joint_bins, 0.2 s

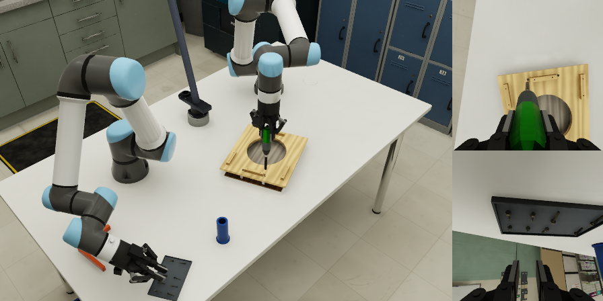R joints -60 23 122 133 36 76, 576 -654 77, 64 51 -58, -62 78 0, 20. L joints 38 24 74 98 90 -38, 501 -91 253, 0 -1 -100, -97 -26 0, 30. Camera 1286 -1002 1202, -56 51 -65, 69 72 -3

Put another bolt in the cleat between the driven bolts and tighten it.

129 134 128 134 127 129 61 128 128 128 128 128 128 55
